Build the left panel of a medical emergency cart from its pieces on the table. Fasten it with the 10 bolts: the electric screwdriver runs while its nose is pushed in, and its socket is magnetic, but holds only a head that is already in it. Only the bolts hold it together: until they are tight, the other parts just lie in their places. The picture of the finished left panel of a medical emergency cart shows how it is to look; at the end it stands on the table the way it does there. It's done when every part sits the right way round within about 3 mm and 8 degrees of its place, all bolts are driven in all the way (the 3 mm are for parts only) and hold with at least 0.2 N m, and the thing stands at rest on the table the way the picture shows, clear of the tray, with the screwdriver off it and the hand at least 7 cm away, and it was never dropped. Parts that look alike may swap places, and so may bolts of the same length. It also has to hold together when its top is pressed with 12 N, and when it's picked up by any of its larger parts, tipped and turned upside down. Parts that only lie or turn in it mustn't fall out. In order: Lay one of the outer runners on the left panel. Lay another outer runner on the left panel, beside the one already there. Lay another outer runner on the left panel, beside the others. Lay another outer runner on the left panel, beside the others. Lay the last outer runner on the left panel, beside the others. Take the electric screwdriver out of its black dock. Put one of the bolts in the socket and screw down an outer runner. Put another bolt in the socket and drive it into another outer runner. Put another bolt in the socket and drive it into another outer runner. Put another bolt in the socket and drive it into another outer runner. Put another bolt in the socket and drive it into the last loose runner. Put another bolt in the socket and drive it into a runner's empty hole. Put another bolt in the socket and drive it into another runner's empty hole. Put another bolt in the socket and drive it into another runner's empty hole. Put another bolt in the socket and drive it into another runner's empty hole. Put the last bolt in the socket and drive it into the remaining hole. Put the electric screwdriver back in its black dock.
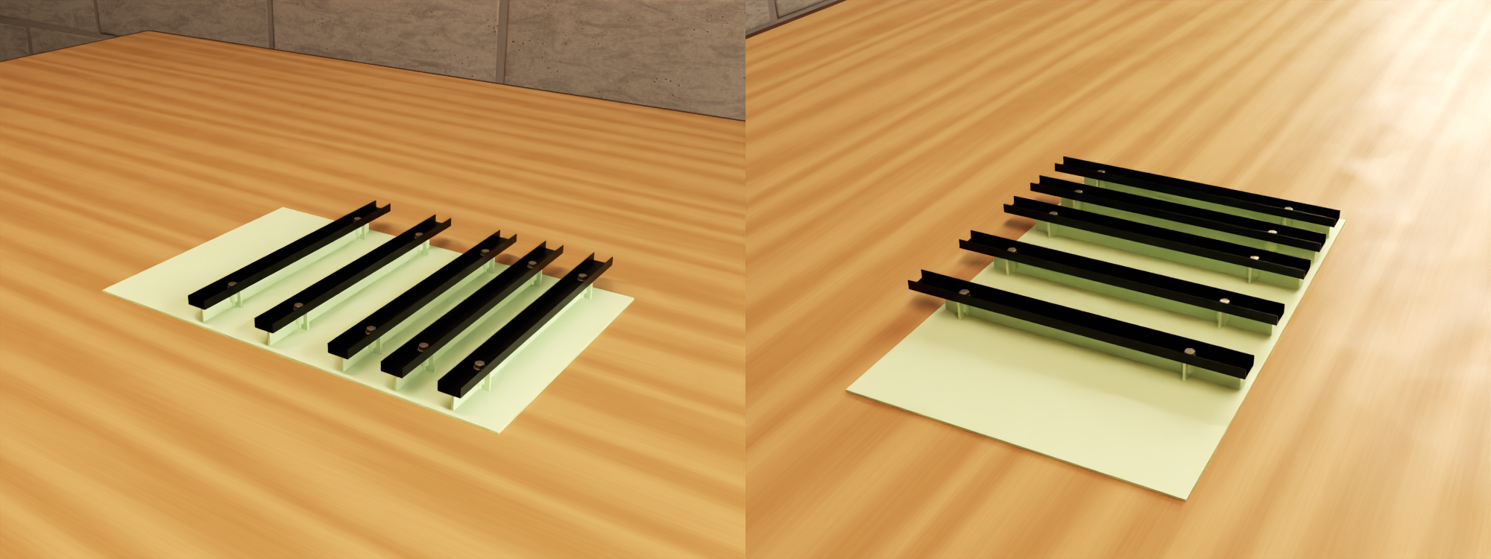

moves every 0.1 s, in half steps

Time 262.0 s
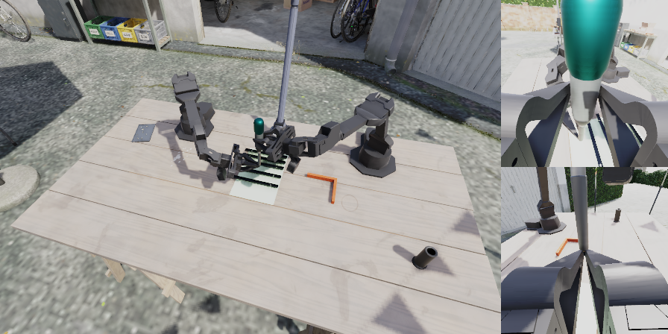C547 R501685420595526486485499401002 L498652423416526548550500587029

R500440506491524493500 L506462511494478508500
R500442506491524493500 L508462510496478508500
R502442506491522493500 L507464508496476508500
R503442508491522493500 L507464508498476507500
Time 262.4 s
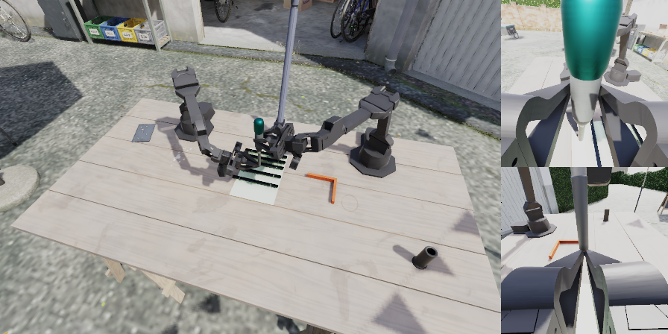C547 R501685420593527474473499404002 L498652423411526537538500592029

R500442506491524493500 L507462508498476507500
R501442508491524493500 L506462511498478507500
R501444508493524492500 L508464510498478507500
R503444508494522494500 L508464510498478507500
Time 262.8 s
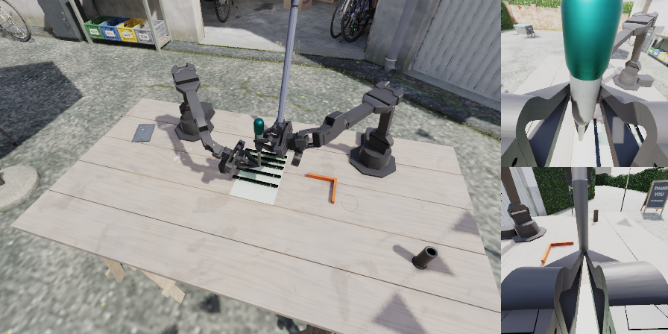C547 R500685420588527462460500408002 L498652422407526525526500597029

R503446508494522494500 L507462508496478508500
R501446508492520494500 L507462508498478507500
R501446510491518493500 L508462510498482507500
R503448508493512492500 L507464508498488507500
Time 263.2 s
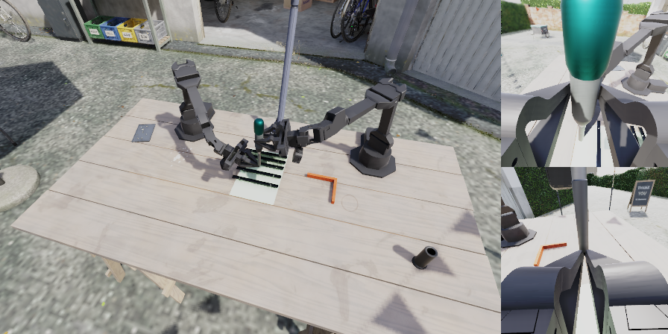C547 R500685420583528452450500413002 L498652422404526514514500599029

R502452499 L505468502496494506500
R503452497494500494500 L502470499496500506500
R503452497494496494500 L503470501496504506500
R504452499 L503466501
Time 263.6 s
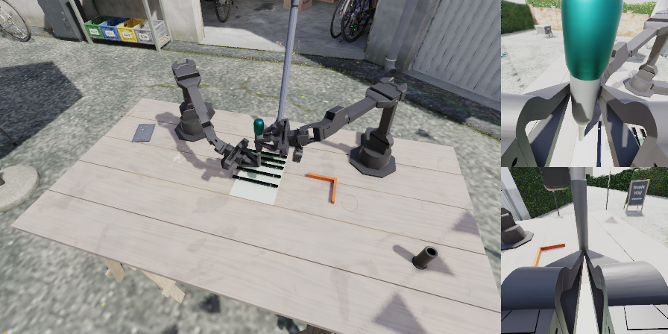C547 R500685421582528451448501414001 L498652422404526512513500599029

R503454497492496494500 L503458503496502508500
R504456499 L505456502497502510500
L505456502
R501458497
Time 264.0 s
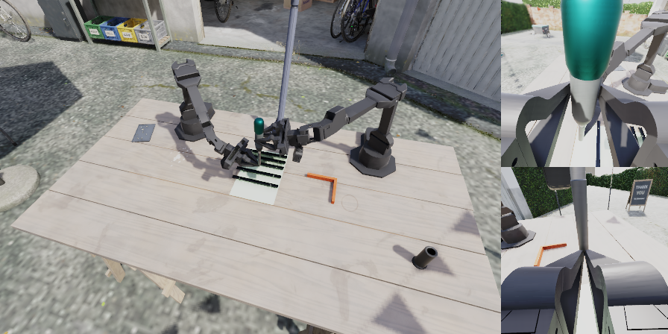C547 R500685421583528452450501414001 L498652422404526514515500599029

hold
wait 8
R501458496492500496515
R501458496492500496511
hold
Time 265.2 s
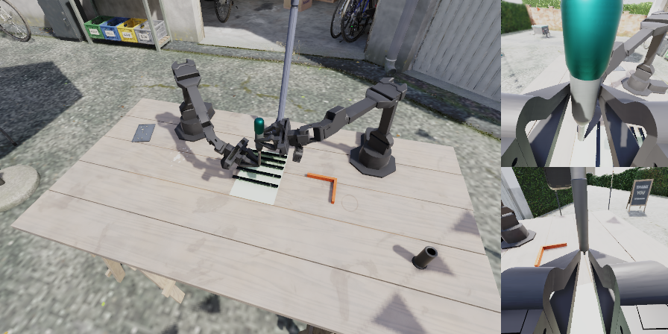C547 R500685421583528452450501413013 L498652422404526514515500599029

R501458496
hold
hold
hold
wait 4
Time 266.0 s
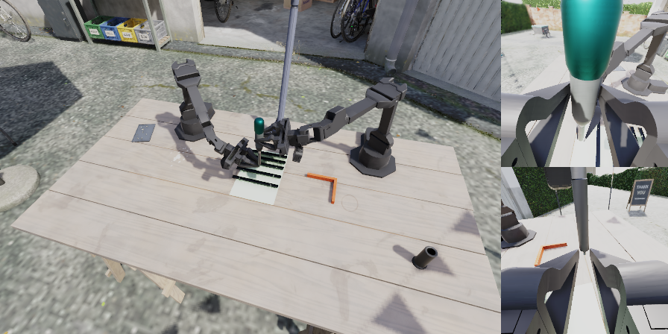C547 R500685421583528452450500413013 L498652422404526514515500599029

hold
hold
hold
hold
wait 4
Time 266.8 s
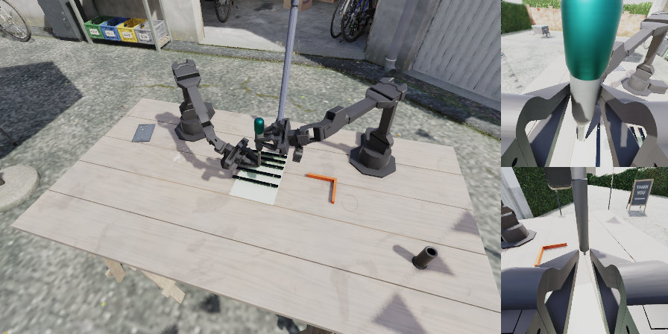C547 R500685421583528452450500413013 L498652422404526514515500599029

hold
hold
hold
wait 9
R497460499 L505454502
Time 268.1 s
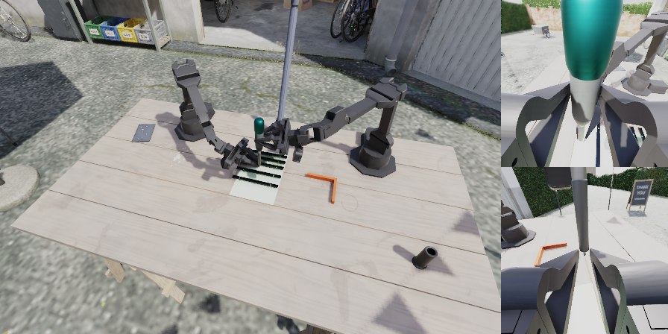C547 R500685421583528452450500413013 L498652422404526514515500599029

R491460503 L506444504495498510500
R482464510494498496500 L508440506
R474470522497496497500 L509446507497500510500
R478480533500490500500 L510448511
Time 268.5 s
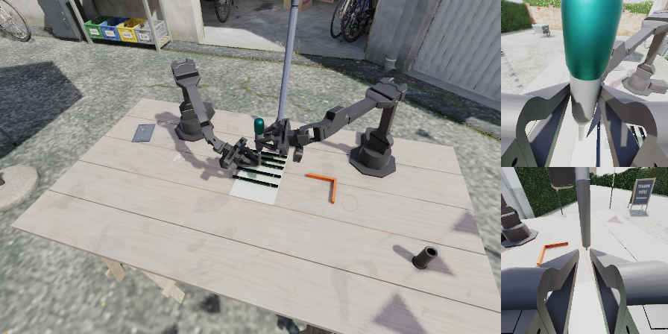C547 R498685423584529454451501413013 L498652422405526514515500599029

R497494547503482503500 L511450513
R523508566511472509495 L511456519497504510500
R545520586519462517500 L514468529494508508500
R559532604524454526500 L520482544494516506500
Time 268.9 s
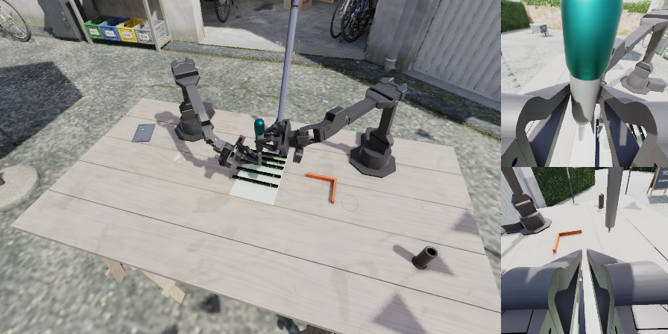C547 R501691433587539469464508407006 L499654423405527516517500599029

R565544615525450536500 L525504561495526504500
R556556612527452546500 L533526575496532501500
R536568604527458558500 L536552585498538501500
R512572589524466568500 L541568587501538502500
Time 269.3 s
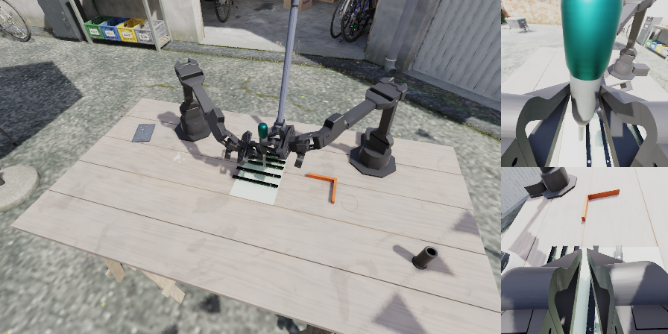C547 R508703451577564500483521404006 L503666433410531532534501594029

R489574567516476577500 L546574590502538506500
R473570545507484580500 L547574585505534507500
R460558520497494582500 L547570575505528509500
R454544501487502579500 L541562562506522511500
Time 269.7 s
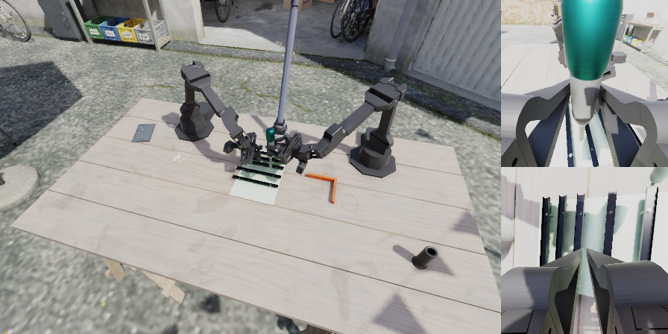C547 R503717460541591511480521404006 L511681446418530548551501586029

R455530482480508570500 L533550546506516511500
R461522473475510557500 L522534533
R470522474478508541500 L512516521
R481520481482506527500 L504502511
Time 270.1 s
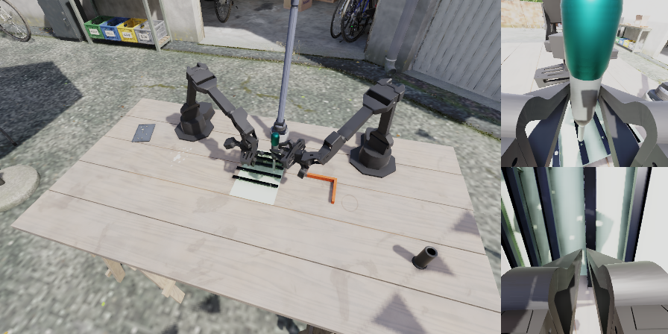C547 R496724458510600501470504405006 L515690450420528553555500584029

R494514487
R502506493 L498486505
R505498496496500501500 L498482505
hold
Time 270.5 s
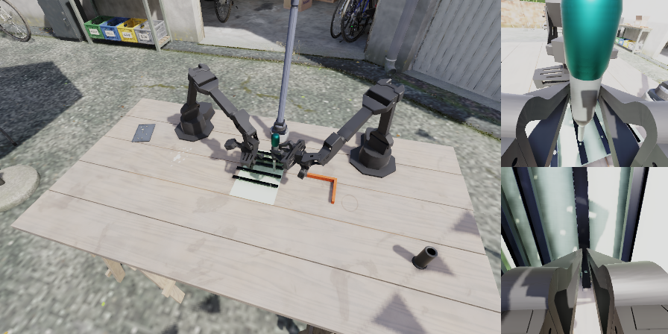C547 R495726457505600498469500405006 L515691450420528553555500584029

hold
hold
hold
hold
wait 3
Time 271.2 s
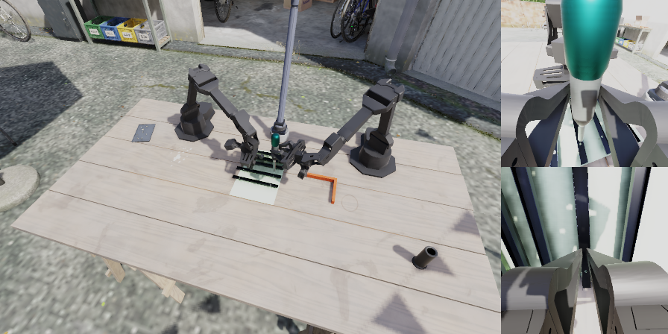C547 R495727457504600499469500405006 L515691450420528553555500584029

hold
hold
hold
hold
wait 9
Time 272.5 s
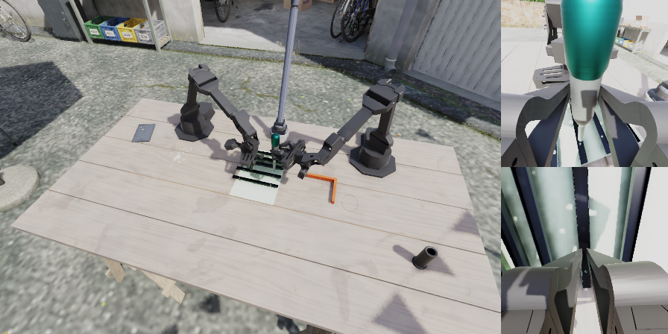C547 R495727457504600499469500405006 L515691450420528553555500584029

hold
L496478501
R508490499 L497480497
R508494499 L499486496500498506500
R508498499497500497500 L499494496
R508500499 L501502496500498506500
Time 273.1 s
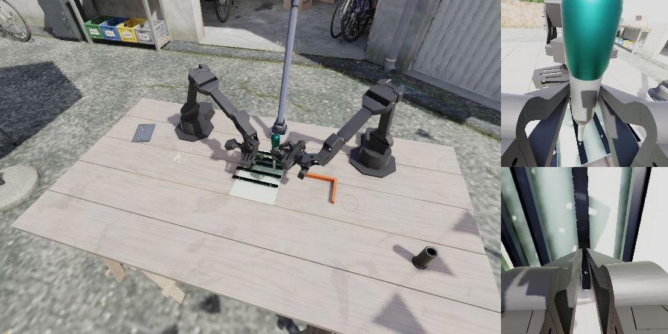C547 R495727457505600498469500405006 L515692451420527553555500584029

R506502500 L500508494502500506500
R504502501 L498508494
R503502503500500500500 L498504494
R503500503 L498498494
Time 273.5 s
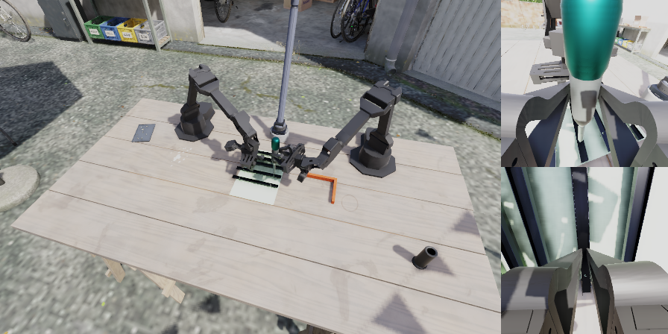C547 R495729457505600498469500405006 L515696451420527554556500583029

hold
L498486494500498506500
L498484494
L498484494
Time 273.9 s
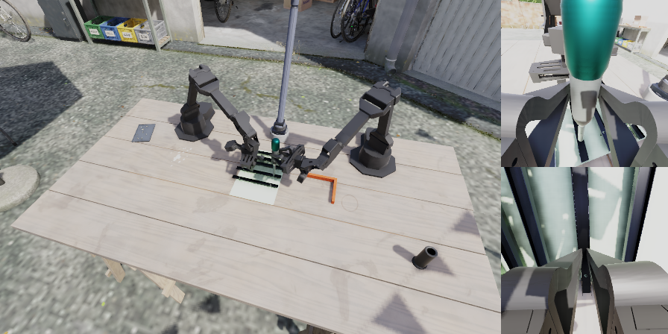C547 R495729457505600498469500405006 L515697451420527554556500583029

L498486494
L497486497
L496488499500500506500
L496488501
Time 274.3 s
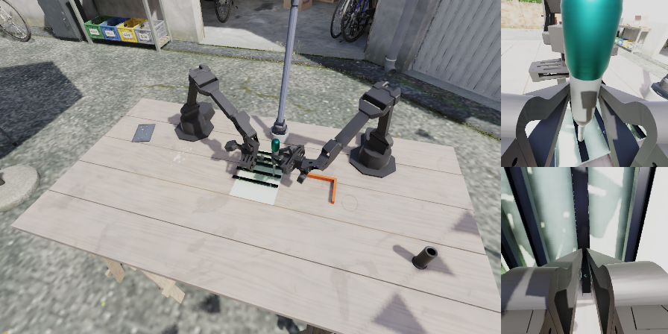C547 R495729457505600498469500405006 L515698451420527554556500583029

L496488501
L496486501
hold
hold
hold
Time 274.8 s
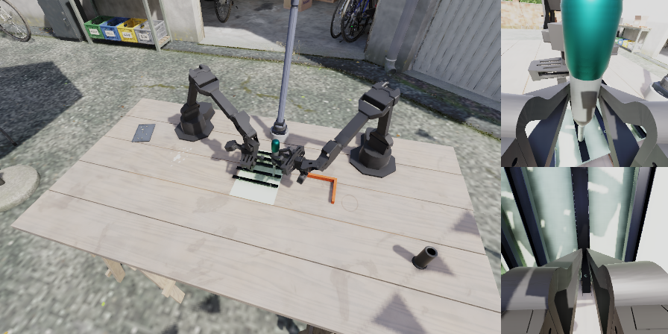C547 R495729457505600498469500405006 L515699450420527553556500583029

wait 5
L498486501501500504500
L497492499501500502500
L499496498500500500500
L499502498
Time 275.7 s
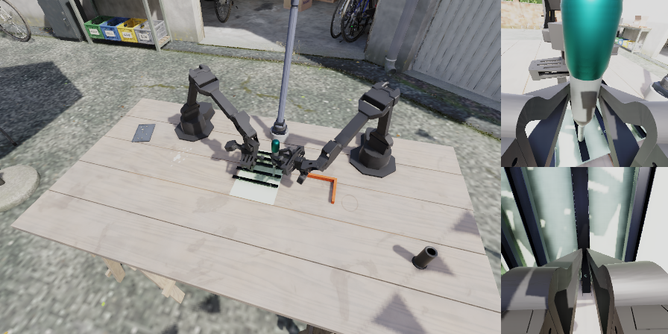C547 R495729457505600498469500405006 L515699450420527553555500583029

L499506498497500499500
L499512498
L502514499497500497500
L504518499
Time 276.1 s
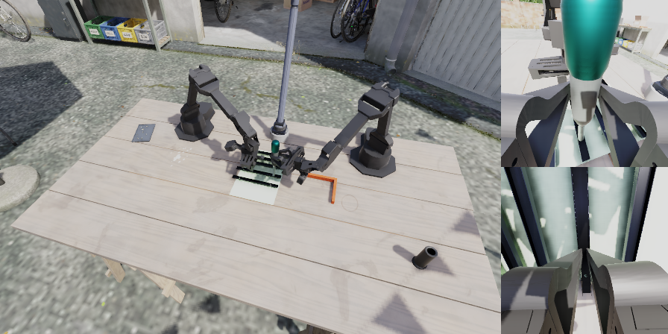C547 R495729457505600498469500405006 L515700450420527553555500583029

hold
L504516499
L504516499497500497500
hold
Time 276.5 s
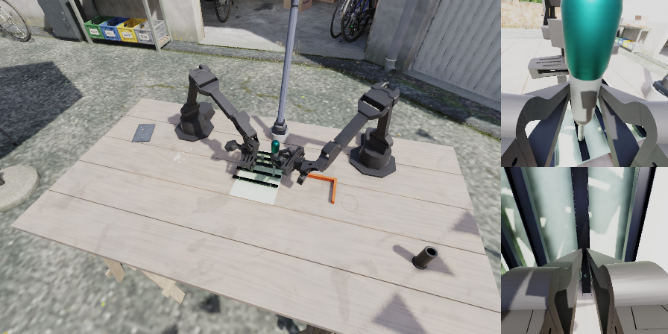C547 R495729457505600498469500405006 L515700450420527553555500583029

hold
L504514499
hold
hold
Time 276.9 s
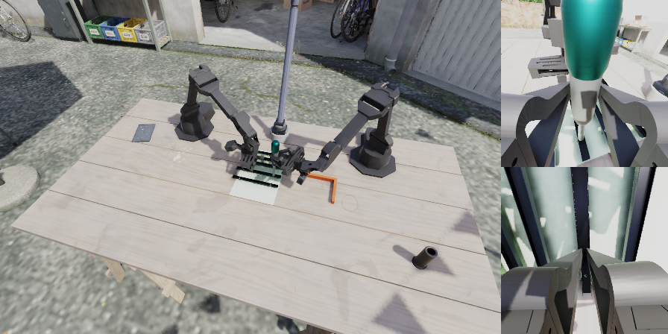C547 R495729457505600498469500405006 L515700450420527553555500583029

hold
hold
hold
hold
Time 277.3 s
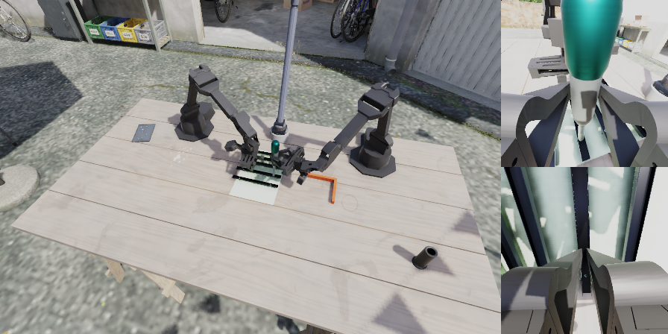C547 R495729457505600498469500405006 L515700450420527553555500583029

hold
hold
hold
hold
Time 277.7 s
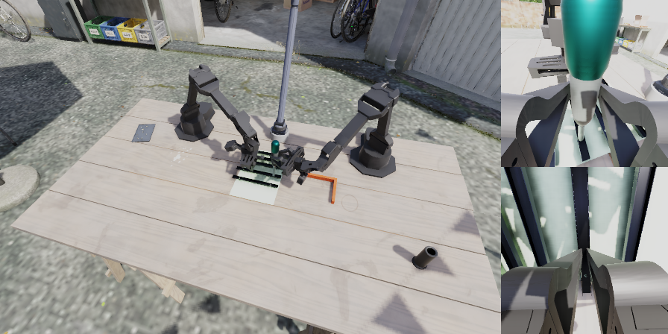C547 R495729457505600498469500405006 L515700450420527553555500583029

hold
L503512497
L503510497
L501510497
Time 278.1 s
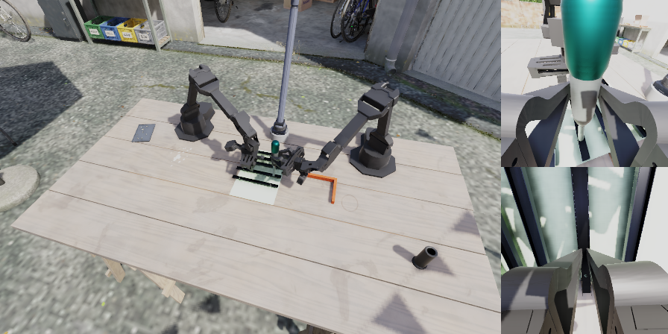C547 R495729457505600498469500405006 L515700450420527553555500583029

hold
L501512497
hold
hold
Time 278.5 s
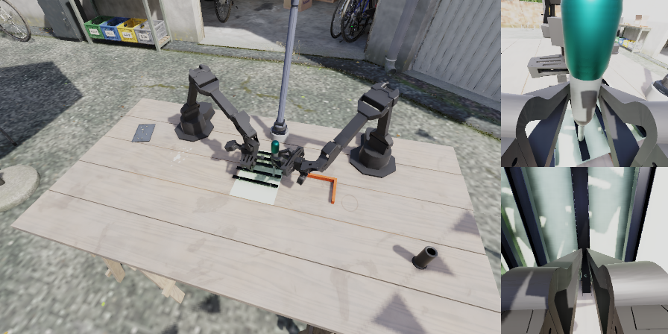C547 R495729457505600498469500405006 L515700450420527553555500583029

hold
hold
L501510497
hold
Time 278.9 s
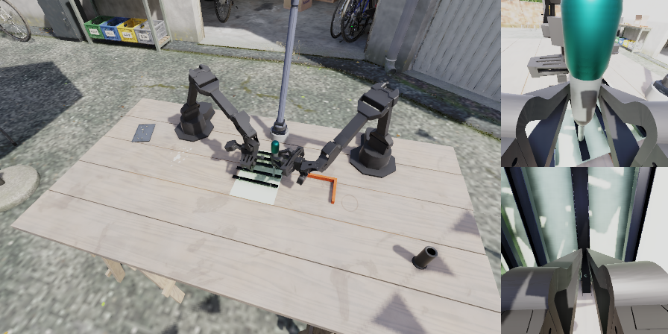C547 R495729457505600498469500405006 L515700450420527553555500583029

hold
L501510497
hold
L502512499
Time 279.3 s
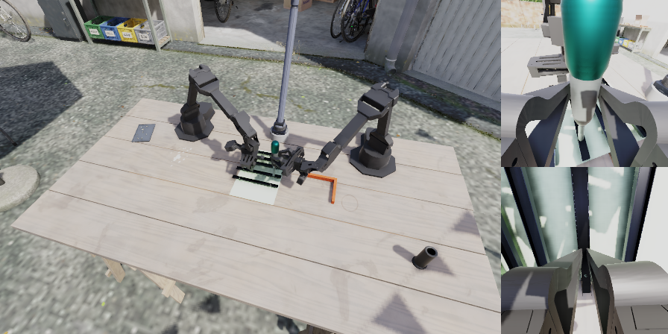C547 R495729457505600498469500405006 L515701450420527553555500583029

L504514499
hold
L504514501
hold
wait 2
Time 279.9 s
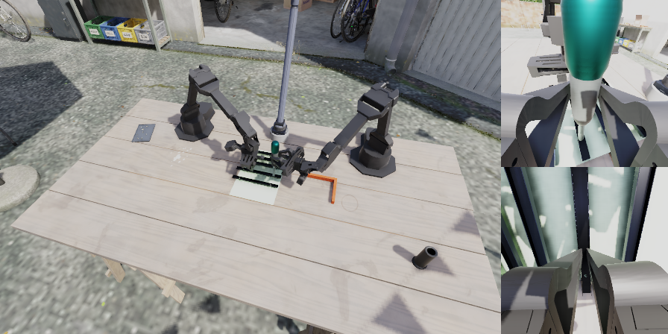C547 R495729457505600498469500405006 L515701450420527553555500583029

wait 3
L504508501
L503500501496500499500
L503494503496498499500
L501486502496496501500
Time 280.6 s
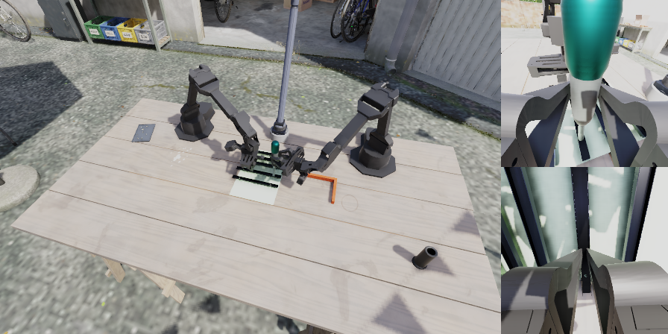C547 R495729457505600498469500405006 L515701450420527553555500583029

L501482502497494503500
L500476500498494505500
L498468501498494507500
L494456500497494510500
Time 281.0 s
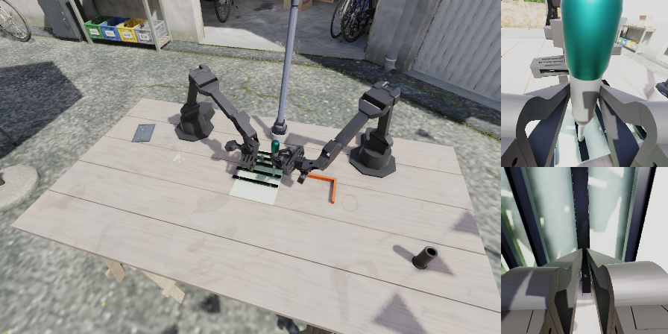C547 R495729457505600498469500405006 L515700450418527550552500585029

L493446498498496511500
L494440500
L494428500
L494414500
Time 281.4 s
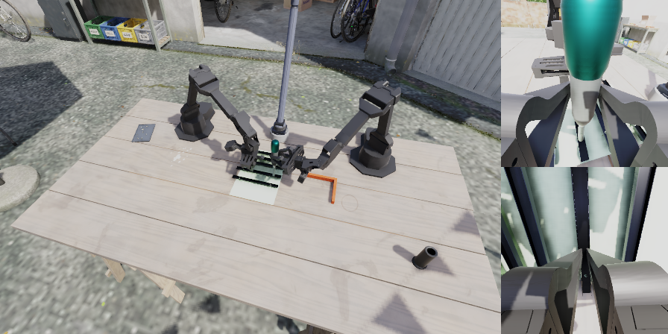C547 R495729457505600498469500405006 L515699450417527549551500586029

L494414500
hold
hold
hold
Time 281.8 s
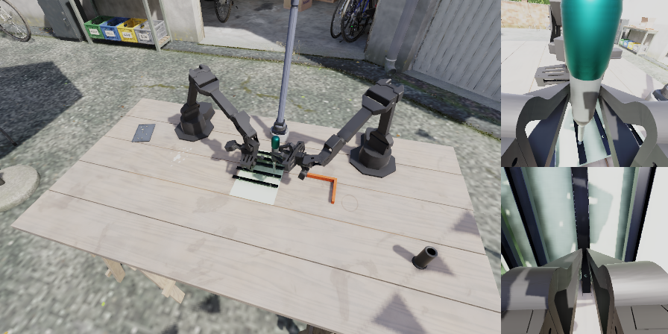C547 R495729457505600498469500405006 L515694450417527549551499586029

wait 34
R504492501499500498500
R508480497497500497500 L494452496498498511500
R512470492494500494500 L494450494
R512466492 L493446492
R511462490 L492436488497496510500
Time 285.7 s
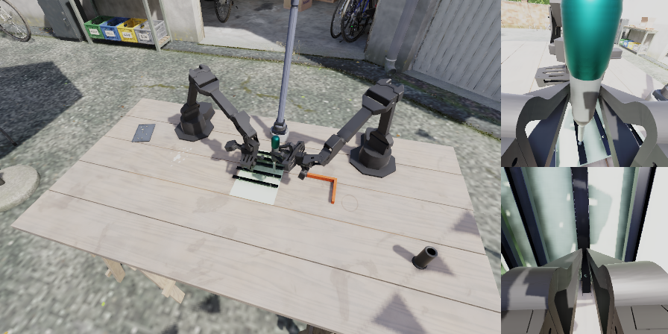C547 R495729457505600498469500405005 L515694450417527549551499586029

R511454490 L485416480497494510500
R510442486 L476396468494492508500
R506428481491498493500 L463372454493486509500
R494418477490496491500 L456356441492482507500
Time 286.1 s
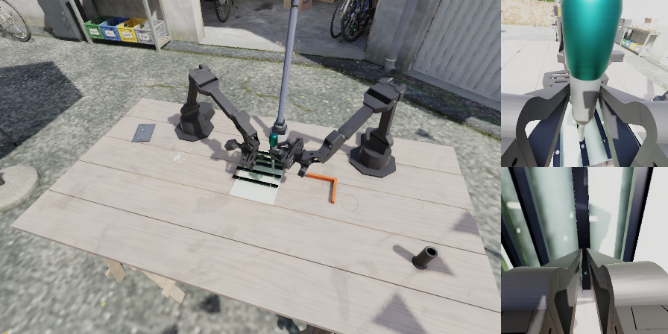C547 R495727457504600499469500405006 L512687447416528547548497588029

R469418471491492493500 L450340430490476508500
R440426462492488494505 L452334422491472510500
R411436451492484496500 L453338415491468511500
R386448446493482498500 L459346413493466515500
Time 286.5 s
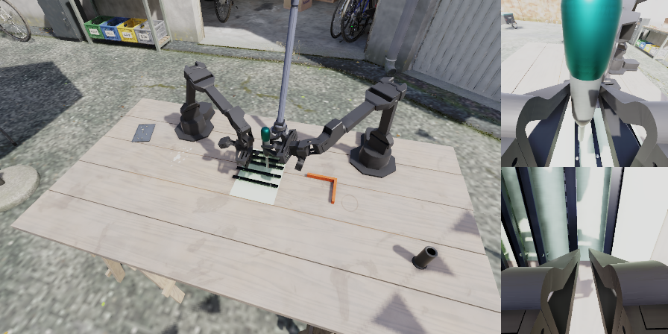C547 R488719453505600497477498403011 L504671436412531535536497593029

R372458447493480498500 L465354419495464517500
R363462454491478499500 L473368427496466518500
R360466464491476499500 L480388441495472517500
R359466471491474499500 L487408458497480516500
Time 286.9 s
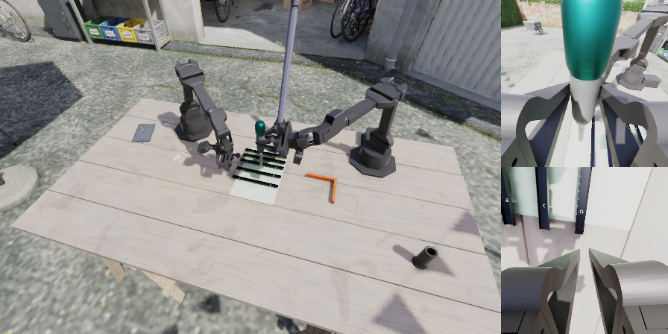C547 R466717446504600497490497401011 L499656425406527518518499598029

R359466477492474501500 L495432472
R357466484492474501500
R358470494492474501500
R357472503492474501500
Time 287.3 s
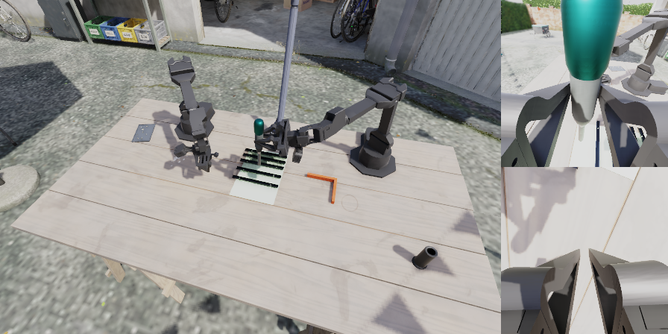C547 R444715443504600496507496400011 L498653422404526514514499599029

R357476516492474503500
R357478526492474503500
R361480538492472503500
R363482545491472505500
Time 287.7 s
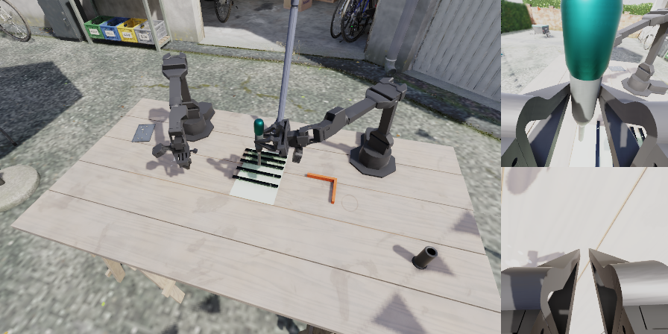C547 R421714447503600496523495403011 L498653422404526514514500599029

R367486555493470505500
R371488562493470505500
R376490569494468506500
R379492572494468506500
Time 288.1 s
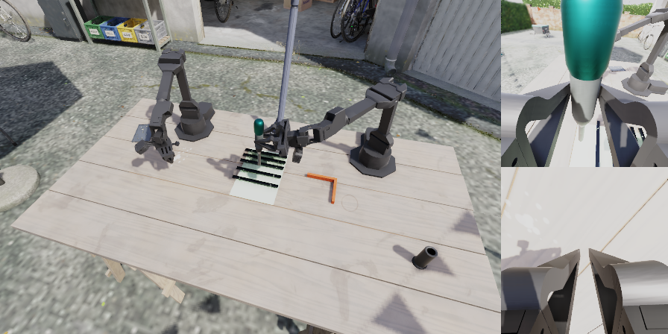C547 R400714457501600495541495409011 L498653422404526514514500599029

R380496576494466506500
R379498578496466506500
R376500581496466508500
R376500583496464508500
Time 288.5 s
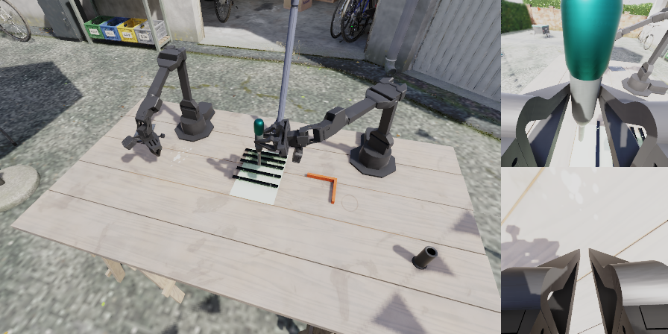C547 R381716470500600495560496420011 L498653422404526514514500599029

R380498588497462510500
R385498595497462510500
R394498604499462509500
R404498614499462509500
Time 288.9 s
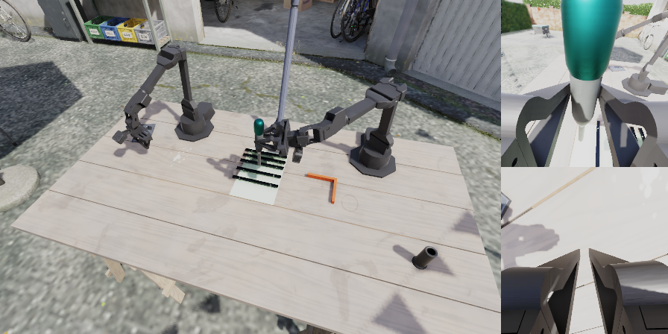C547 R362717485498600495577498436011 L498653422404526514514500599029

R417500622501460508500
R427500625501460508500
R437504630501460508500
R446508631503462508500
